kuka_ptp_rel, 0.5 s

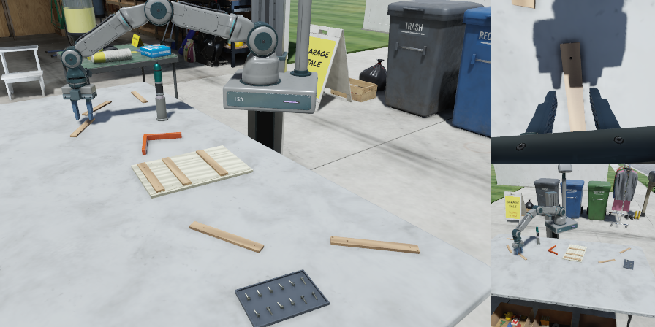R joints 74 68 6 53 -7 59 -77, 284 -647 35, 0 0 -100, -16 99 0, 40. Torso joints 514. Base. Camera 1607 221 556, -88 -16 -44, -18 98 0

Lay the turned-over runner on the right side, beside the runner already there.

PTP_REL {A1 -0.04, A2 0.66, A3 -0.04, A4 0.02, A5 -0.03, A6 -0.66, A7 0.05}
GRIP(42.9)
